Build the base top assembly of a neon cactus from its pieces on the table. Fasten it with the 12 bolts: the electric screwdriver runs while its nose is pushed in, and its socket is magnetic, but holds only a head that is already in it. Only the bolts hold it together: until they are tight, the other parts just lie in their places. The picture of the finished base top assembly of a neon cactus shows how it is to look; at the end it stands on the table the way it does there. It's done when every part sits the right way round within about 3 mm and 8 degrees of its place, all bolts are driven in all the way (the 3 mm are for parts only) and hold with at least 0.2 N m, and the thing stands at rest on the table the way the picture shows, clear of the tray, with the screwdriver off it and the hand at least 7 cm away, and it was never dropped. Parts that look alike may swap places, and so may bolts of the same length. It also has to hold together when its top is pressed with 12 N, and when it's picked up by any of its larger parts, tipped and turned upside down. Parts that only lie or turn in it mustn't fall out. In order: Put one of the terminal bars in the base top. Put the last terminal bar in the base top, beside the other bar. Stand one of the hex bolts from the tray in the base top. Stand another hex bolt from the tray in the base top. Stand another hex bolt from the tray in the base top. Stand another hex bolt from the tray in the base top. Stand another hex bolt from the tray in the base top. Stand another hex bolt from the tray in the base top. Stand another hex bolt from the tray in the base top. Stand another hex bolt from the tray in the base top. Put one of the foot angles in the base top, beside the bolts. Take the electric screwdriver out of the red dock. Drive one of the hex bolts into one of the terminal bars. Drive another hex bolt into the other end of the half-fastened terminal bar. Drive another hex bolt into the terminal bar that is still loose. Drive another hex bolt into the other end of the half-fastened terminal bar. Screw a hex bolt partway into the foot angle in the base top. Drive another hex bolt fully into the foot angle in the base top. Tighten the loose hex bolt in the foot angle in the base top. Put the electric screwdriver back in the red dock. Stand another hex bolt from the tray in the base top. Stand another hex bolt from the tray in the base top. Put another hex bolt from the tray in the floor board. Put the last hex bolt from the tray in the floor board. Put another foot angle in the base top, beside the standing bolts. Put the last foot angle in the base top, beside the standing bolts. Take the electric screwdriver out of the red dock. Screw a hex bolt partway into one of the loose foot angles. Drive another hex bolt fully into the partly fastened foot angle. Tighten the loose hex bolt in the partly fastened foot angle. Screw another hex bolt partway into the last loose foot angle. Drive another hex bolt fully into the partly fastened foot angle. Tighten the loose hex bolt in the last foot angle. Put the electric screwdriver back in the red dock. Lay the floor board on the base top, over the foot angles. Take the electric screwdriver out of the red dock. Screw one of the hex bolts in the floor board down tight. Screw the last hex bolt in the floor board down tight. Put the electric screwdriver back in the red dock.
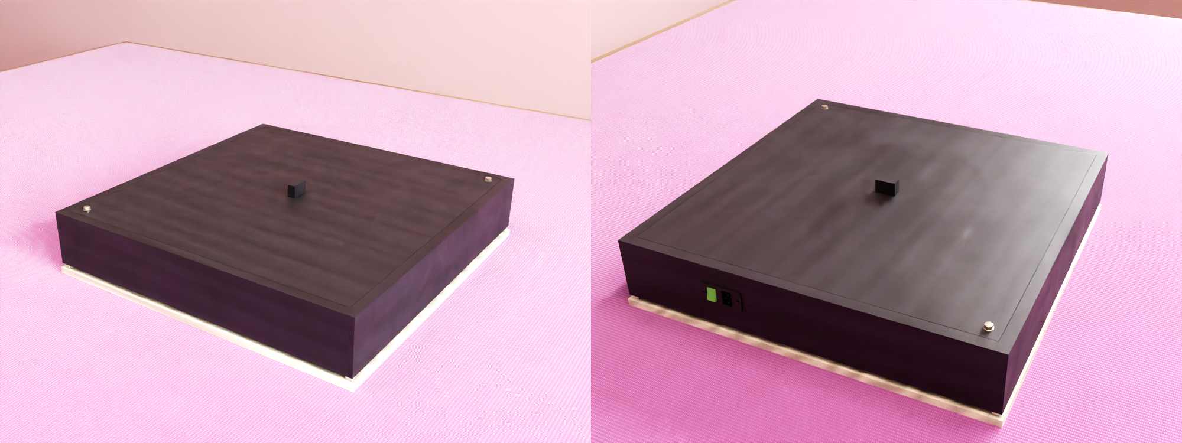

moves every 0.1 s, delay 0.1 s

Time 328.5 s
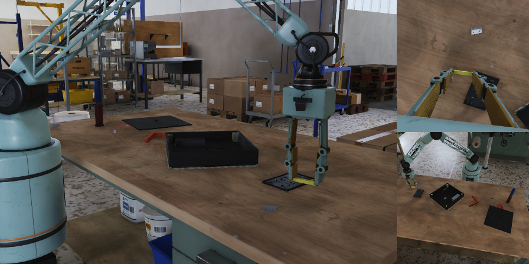C512 R570587516502600498420502560062e475430538

R458494538501489503500
R458494538501489503500
R459494537501489503500
R460493536501488502500
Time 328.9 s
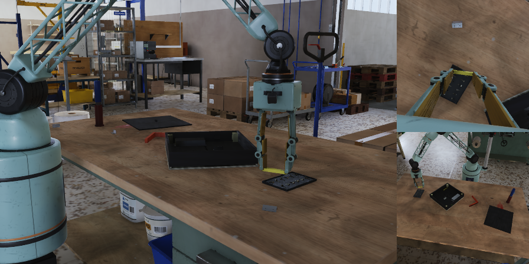C512 R551585532502600498411502546062e464417547

R461494535501489502500
R460493536501489503500
R460493536501489503500
R459493536501489503500
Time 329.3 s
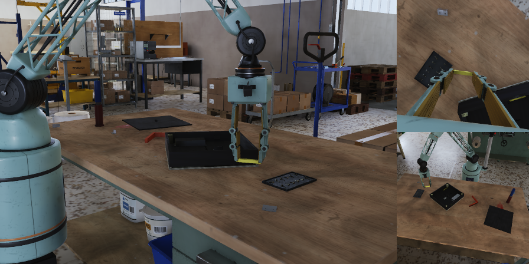C512 R534582548502600498405502530062e454408556

R459494536502489502500
R460494536502489502500
R460494536501489502500
R459496536501488502500
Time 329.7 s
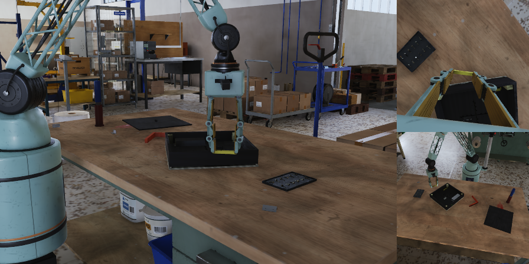C512 R516579563502600498401502514062e442399565

R459497537501488502500
R460496539502489502500
R463497537502490503500
R467500532501491503500
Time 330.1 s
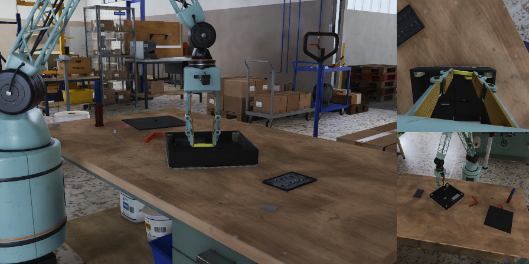C512 R499577579502600498400502497062e432394574

R477506523502493502500
R487510513502496502500
R495510505502498502500
hold
